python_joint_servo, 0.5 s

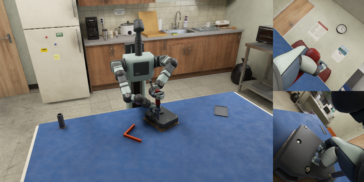R joints 100 4 9 39 -63 -42 -40, 595 -24 825, 0 24 -97, -1 97 24, 0, tips 15 30 91, 16 49 92, 5 37 62, -8 34 55. L joints 108 -2 47 72 -7 67 40, 704 -77 1035, 68 -69 23, -68 -72 -14, 0, tips 17 -23 103, 16 -30 100, 5 -38 69, -9 -34 65. Torso joints 605. Base. Camera 1744 -461 1615, -87 22 -44, 26 97 -3
right.servo_j([1.750, 0.070, 0.154, 0.689, -1.107, -0.738, -0.706])
right.gripper.move(0.000)
right.move_thumb(0.015, 0.030, 0.091)
right.move_index(0.016, 0.049, 0.092)
right.move_middle(0.005, 0.037, 0.062)
right.move_ring(-0.008, 0.034, 0.055)
left.servo_j([1.877, -0.029, 0.824, 1.263, -0.119, 1.176, 0.702])
left.gripper.move(0.000)
left.move_thumb(0.017, -0.023, 0.103)
left.move_index(0.016, -0.030, 0.100)
left.move_middle(0.005, -0.038, 0.069)
left.move_ring(-0.009, -0.034, 0.065)
torso.move(0.605)
base.move(0.000, 0.000, 0.000)

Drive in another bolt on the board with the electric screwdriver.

right.servo_j([1.751, 0.070, 0.152, 0.691, -1.108, -0.736, -0.706])
right.move_index(0.015, 0.049, 0.092)
right.move_middle(0.005, 0.037, 0.061)
left.servo_j([1.869, -0.033, 0.814, 1.261, -0.124, 1.178, 0.703])
left.gripper.move(0.001)
left.move_thumb(0.018, -0.043, 0.097)
left.move_index(0.021, -0.008, 0.082)
left.move_middle(0.005, -0.036, 0.061)
left.move_ring(-0.009, -0.033, 0.055)
